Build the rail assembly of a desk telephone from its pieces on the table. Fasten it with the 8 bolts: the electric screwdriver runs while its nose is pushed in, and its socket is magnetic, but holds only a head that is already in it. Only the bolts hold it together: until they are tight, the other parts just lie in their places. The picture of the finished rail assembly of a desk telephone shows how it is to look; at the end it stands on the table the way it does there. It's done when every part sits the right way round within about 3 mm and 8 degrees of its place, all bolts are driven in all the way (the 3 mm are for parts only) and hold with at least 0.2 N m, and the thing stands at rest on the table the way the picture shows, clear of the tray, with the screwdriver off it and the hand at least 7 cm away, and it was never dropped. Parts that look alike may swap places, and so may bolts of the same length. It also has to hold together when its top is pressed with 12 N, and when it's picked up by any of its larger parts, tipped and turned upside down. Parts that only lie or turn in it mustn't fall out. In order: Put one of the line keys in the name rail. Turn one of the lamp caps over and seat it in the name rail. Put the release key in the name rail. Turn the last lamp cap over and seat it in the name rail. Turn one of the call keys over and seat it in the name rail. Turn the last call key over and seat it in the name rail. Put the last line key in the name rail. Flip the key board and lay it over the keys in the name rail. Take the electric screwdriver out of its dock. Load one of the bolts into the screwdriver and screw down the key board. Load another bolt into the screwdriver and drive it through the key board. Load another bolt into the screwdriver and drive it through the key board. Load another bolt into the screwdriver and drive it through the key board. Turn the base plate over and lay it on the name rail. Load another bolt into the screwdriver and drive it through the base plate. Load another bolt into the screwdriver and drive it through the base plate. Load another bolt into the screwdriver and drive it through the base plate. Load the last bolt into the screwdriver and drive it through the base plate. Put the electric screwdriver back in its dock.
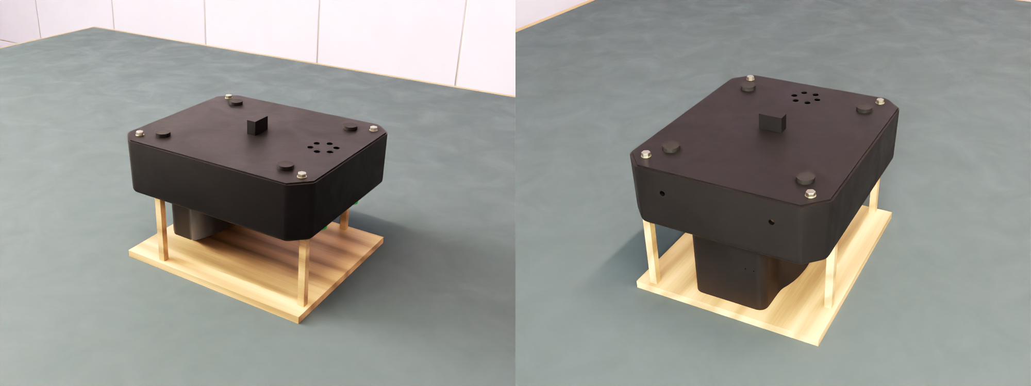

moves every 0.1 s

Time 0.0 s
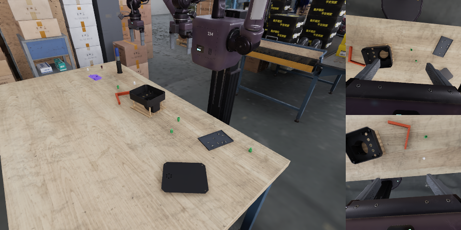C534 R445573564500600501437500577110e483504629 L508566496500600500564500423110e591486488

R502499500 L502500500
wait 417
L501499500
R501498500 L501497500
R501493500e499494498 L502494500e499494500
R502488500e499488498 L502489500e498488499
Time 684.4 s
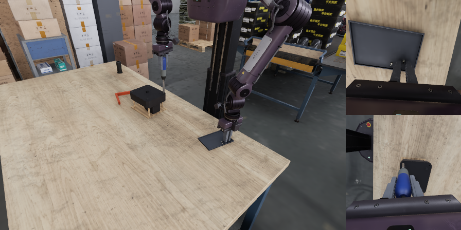C534 R487591504500600500442500419030e450477551 L567656433500600499585500552011e596516431

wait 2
L500499501500500500497
hold
L500499501500500500508
hold
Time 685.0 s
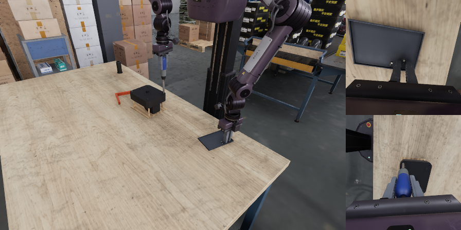C534 R487591504500600500442500419030e450477551 L567656432500600500585500552005e596516431

hold
L500499501500500500497
L500499501500500500497
L500499501500500500497
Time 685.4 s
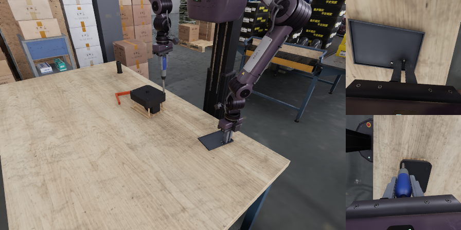C534 R487591504500600500442500419030e450477551 L567656432500600500585500552009e596516431

hold
hold
hold
L500499502500500500497
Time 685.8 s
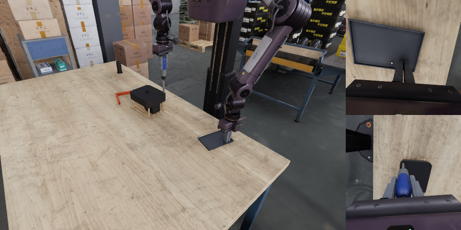C534 R487591504500600500442500419030e450477551 L567656432500600500585500552002e596516431

hold
hold
L500499501499500500508
hold
hold
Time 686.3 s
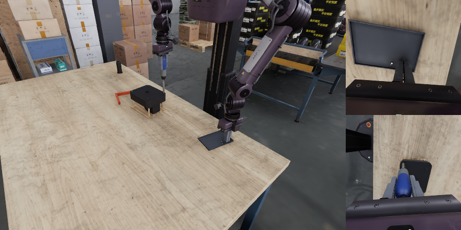C534 R487591504500600500442500419030e450477551 L567656432500600499585500552002e596516431

hold
hold
hold
hold
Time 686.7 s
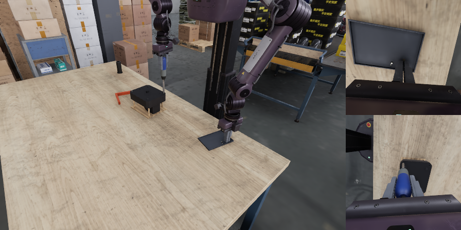C534 R487591504500600500442500419030e450477551 L567656432500600499585500552003e596516431

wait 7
R500499502
R500497503
hold
R501498502
R501499501
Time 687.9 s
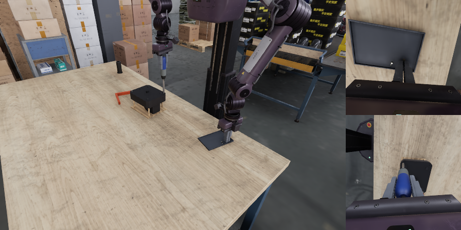C534 R487591505500600500442500419030e449477552 L567656432500600499585500552003e596516431

R501500501
hold
R500501502
R500501502
R500501502
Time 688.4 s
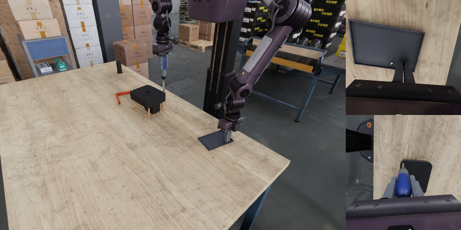C534 R487591504500600500442500419030e449477551 L567656432500600499585500552003e596516431

hold
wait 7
R500499502
R499497502
hold
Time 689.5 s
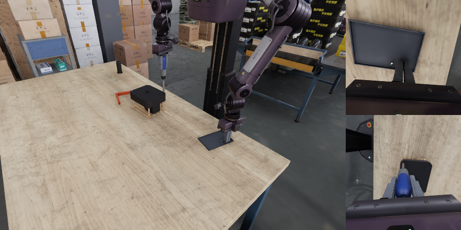C534 R487591504500600500442500419030e449477552 L567656432500600499585500552003e596516431

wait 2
R501500501
R501501501
R500501501
R500501502
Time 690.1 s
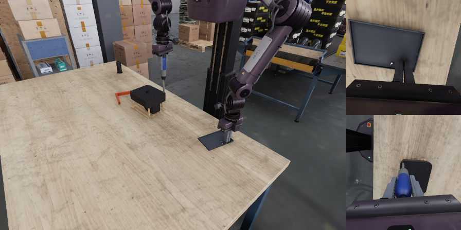C534 R487591504500600500442500419030e449478551 L567656432500600499585500552003e596516431

R500501502
hold
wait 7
R500499501
R500499497504500500500 L501496501
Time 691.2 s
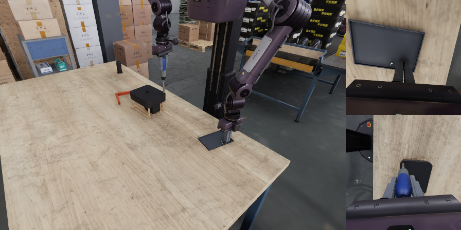C534 R487592504500600500442500419030e449478551 L567656432500600499585500552003e596516431

R499499492508500500500e513500480 L500493502
R499500489509500499500 L499489503501499501500e502492498
R499500490508500499500 L496484506502499502500
R500500495 L487481514505498505500
